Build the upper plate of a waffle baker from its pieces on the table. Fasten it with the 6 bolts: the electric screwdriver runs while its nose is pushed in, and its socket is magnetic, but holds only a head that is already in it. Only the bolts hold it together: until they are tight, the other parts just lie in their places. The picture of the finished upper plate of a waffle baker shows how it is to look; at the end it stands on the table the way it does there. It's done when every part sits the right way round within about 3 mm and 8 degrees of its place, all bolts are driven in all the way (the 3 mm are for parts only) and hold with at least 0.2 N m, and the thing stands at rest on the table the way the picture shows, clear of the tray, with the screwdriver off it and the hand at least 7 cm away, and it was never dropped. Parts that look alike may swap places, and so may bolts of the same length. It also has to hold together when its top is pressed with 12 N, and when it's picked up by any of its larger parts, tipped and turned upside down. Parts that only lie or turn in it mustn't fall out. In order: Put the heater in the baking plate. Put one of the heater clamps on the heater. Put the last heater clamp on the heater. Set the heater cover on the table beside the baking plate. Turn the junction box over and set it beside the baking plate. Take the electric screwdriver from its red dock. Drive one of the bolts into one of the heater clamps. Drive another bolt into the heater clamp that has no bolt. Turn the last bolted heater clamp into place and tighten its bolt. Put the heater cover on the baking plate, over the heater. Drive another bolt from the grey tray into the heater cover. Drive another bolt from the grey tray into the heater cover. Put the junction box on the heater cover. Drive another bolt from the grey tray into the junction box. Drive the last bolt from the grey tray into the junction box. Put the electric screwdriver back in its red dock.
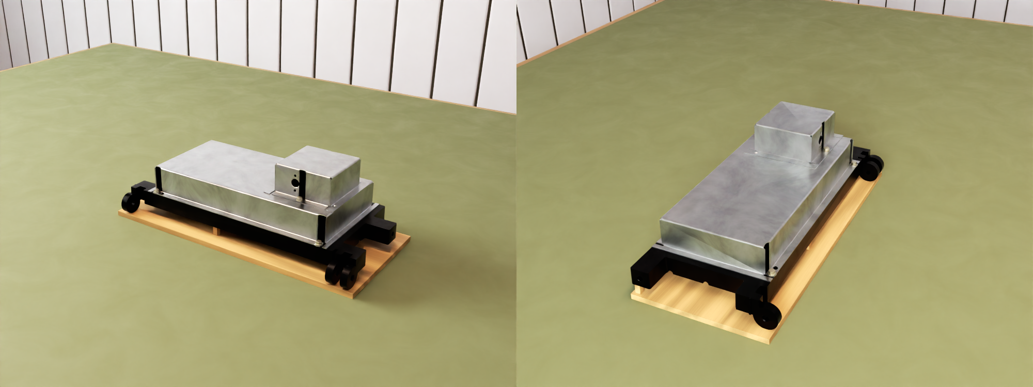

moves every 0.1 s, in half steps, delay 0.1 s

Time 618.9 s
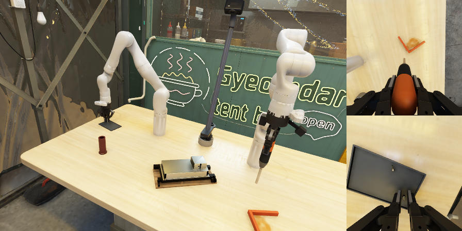C525 R392676586501600500403501523012e429527583 L604601410501600501443501418035e632505481

R499506498
R500504500
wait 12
R501502502500500500494
R501502502500500500494
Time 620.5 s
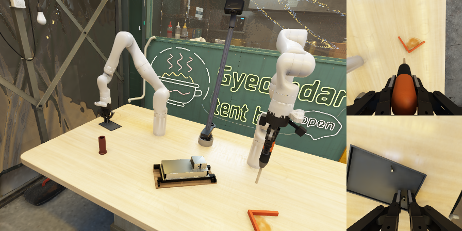C525 R392677586501600500403501524012e429528583 L604601410501600501443501418035e632505481

R501502502500500500494
R503502501500500500494
hold
hold
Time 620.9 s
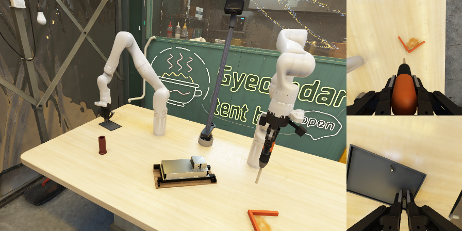C525 R392677586501600500403501524006e429528583 L604601410501600501443501418035e632505481

R500502500
hold
hold
hold
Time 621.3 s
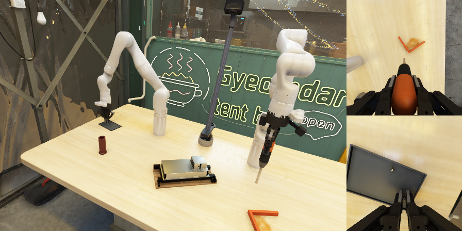C525 R392677586501600500403501524006e429528583 L604601410501600501443501418035e632505481

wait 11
R501500497
R501498497
R503498494
R503496492
R504498491
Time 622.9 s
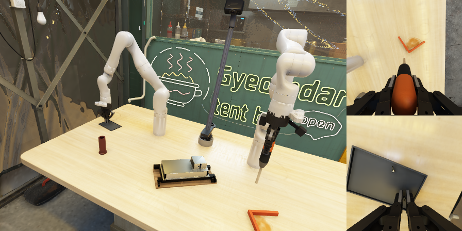C525 R392676586501600500403501524006e429528583 L604601410501600501443501418035e632505481

R503500494
R503504496
hold
hold
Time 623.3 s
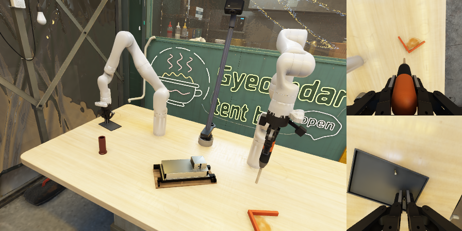C525 R393677584501600500403501524006e429527582 L604601410501600501443501418035e632505481

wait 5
R500500500500500500514
R500500500500500500506
hold
hold
hold
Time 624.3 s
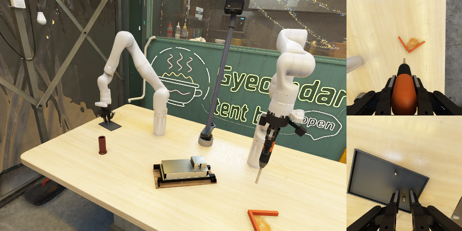C525 R393677584501600500403501524020e429527582 L604601410501600501443501418035e632505481

hold
hold
R501496502
R502490504
R503482510
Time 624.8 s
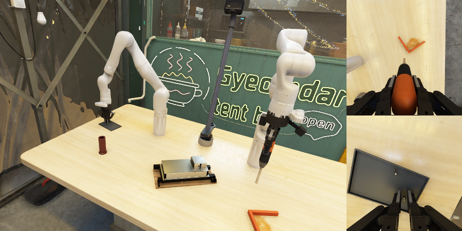C525 R393676584501600500403501524012e429527582 L604601410501600501443501418035e632505481

R503480514500498500497
R503478519
R504480516
R504488512
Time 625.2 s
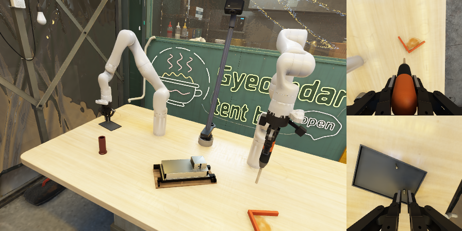C525 R393673586501600500403501523012e433525583 L604601410501600501443501418035e632505481

hold
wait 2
R500500500
hold
hold
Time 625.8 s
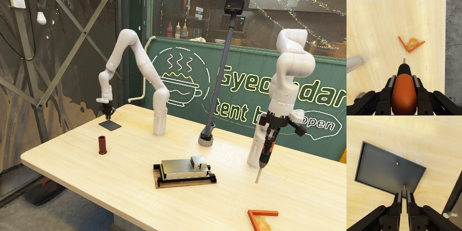C525 R394671588501600500403501523008e434524584 L604601410501600501443501418035e632505481

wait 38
R500504500500498500500
R498508501500496500500
R498514501500496500500
R499516503500496500500
R501518502500496500500
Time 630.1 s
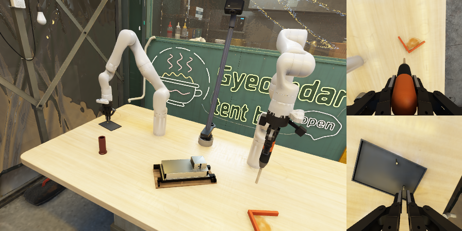C525 R393672589501600500402501521008e433525584 L604601410501600501443501418035e632505481

R501516502500496500500
R500512500
R500510500
R502508499
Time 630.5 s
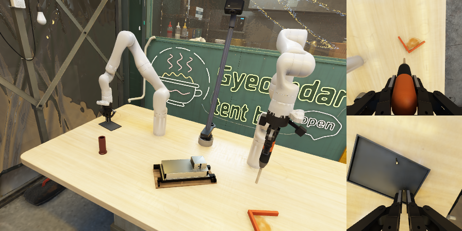C525 R394676589501600500402501519008e431527586 L604601410501600501443501418035e632505481

R503506501
hold
hold
R500502500
hold
R500502500
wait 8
R500502500500500500495
hold
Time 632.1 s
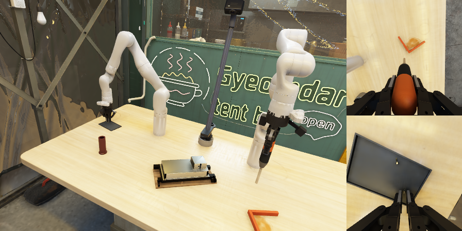C525 R394677589501600500402501519008e430527586 L604601410501600501443501418035e632505481

hold
hold
hold
R500500500
R500494500
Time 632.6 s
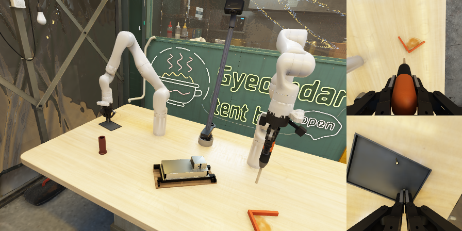C525 R394677589501600500402501519002e430527586 L604601410501600501443501418035e632505481

R500484500
R498474501
R498472501
R497472499
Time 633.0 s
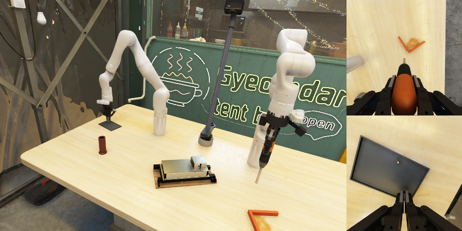C525 R394673589501600500402501519002e432526585 L604601410501600501443501418035e632505481

R499474498
R500480500
R501488502
hold
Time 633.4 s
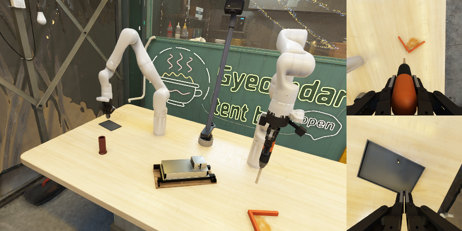C525 R394668589501600500402501518002e436523584 L604601410501600501443501418035e632505481

R500500500
hold
hold
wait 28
R503500494499498498500 L494498501500502500500
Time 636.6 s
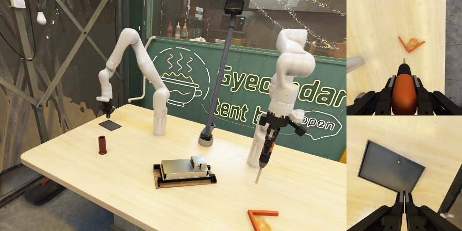C525 R394668589501600500402501519002e436523584 L604601410501600501443501418035e632505481

R510498481498496496500 L480500504503508501500
R520498465495492496500 L459502508504516503500
R533498447494488492500 L439504514503526505500
R542498430493484490500 L422506519505534509500
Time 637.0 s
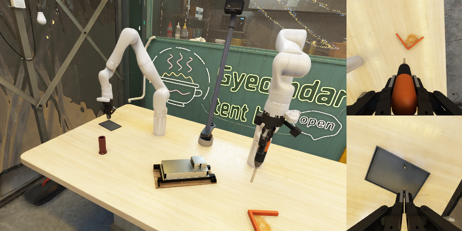C525 R396668585503600499401503516002e437522584 L599601410500600502438502421035e631505479

R550498415489480488500 L406506522504542512500
R556496409486478487500 L398506524505546513500
R557496407486478487500 L396506525503546514500
R555494406486480487500 L399506523503546514500
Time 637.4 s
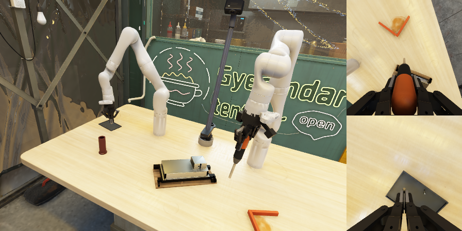C525 R406667569512599493401512501002e438521581 L580603415494600506418498443035e626506476

R556494405486480487500 L395504524501546515500
R556494405485478488500 L391506525501546515500
R558496404483478489500 L391508525499546516500
R555498406483480489500 L396508525500546518500
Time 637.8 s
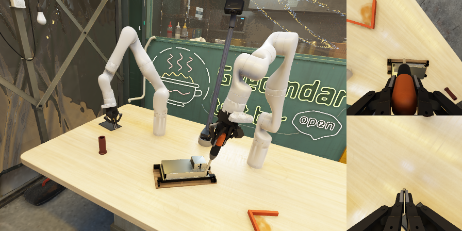C525 R420666547523596485404521482002e437521577 L555605420486598512403489477035e618509470

R555498408483480489500 L399508526499544519500
R555498408481480490500 L399506526497544520500
R554496404481480490500 L397504527497546520500
R555496403481480490500 L395502524497544520500
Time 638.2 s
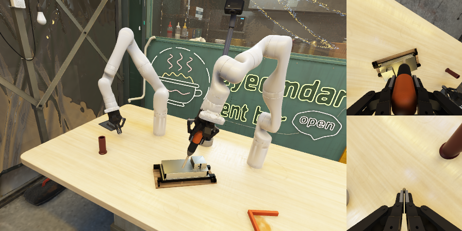C525 R432665527533592478409525466002e432523575 L533607426478596516403476510035e610513465

R555494403479480491500 L395504524495544521500
R556494405479482491500 L398504522495542521500
R557492407480482492500 L407508522494538519500
R557492407478482493500 L423512520495530516500
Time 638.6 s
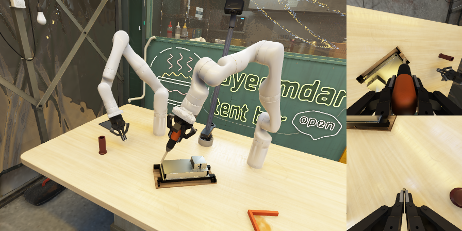C525 R444664507543586472417525450002e425528570 L510608430471593521416465541035e600519458

R556494405476482492500 L439516516496522514500
R555496403476484492500 L457514509497514508500
R555496403478484493500 L478512505500506504500
R555496403477484494500 L490506503
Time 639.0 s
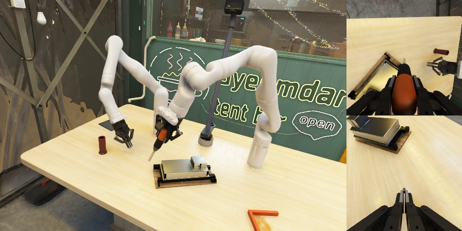C525 R455663490550579466425521437002e416536564 L499611433468592523425461553035e593524454

R555496406476484492500 L498502501
R554496409476486492500
R554494404475486495500
R553494407476488497500 L500496500
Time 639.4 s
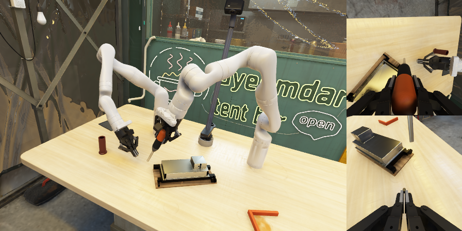C525 R468662468560570460435512425002e407549555 L498613434467592523426460553035e592524454

R544494416478490496500
R534496435482492496500 L500498500
R522498452487494498500
R514498470492496497500
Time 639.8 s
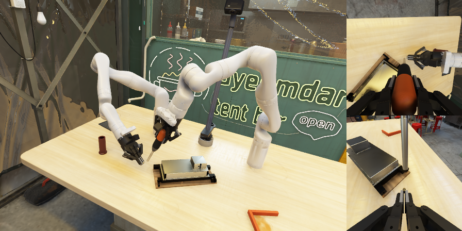C525 R477660452565562456442503419002e401561544 L498613434467592523426460553035e592524454

R505500488
hold
hold
hold
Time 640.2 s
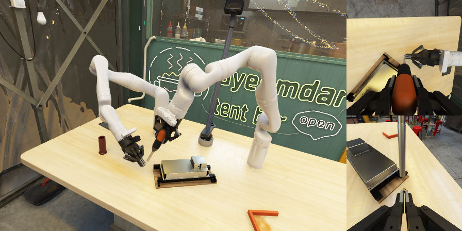C525 R478660450566560455443501418002e399564542 L498613434467592523426460553035e592524454

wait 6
R499500498
hold
hold
hold
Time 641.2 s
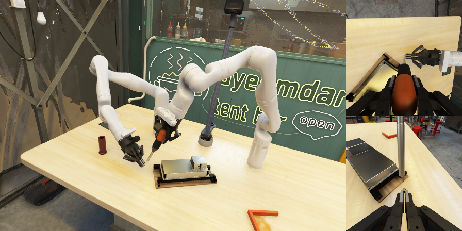C525 R478660449566560455443501418002e399564542 L498613434467592523426460553035e592524454

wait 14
L500500500
L496502500
L492506502
L490510503
L490514503
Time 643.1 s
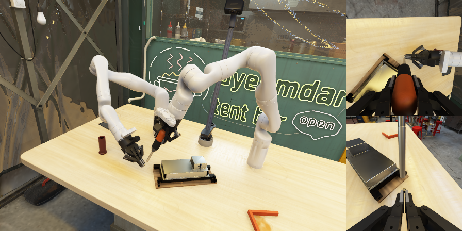C525 R478660449566560455443501418002e399564542 L497613434467592523426460553035e591525454

L490516503
L490514503
L493510504
L496506502
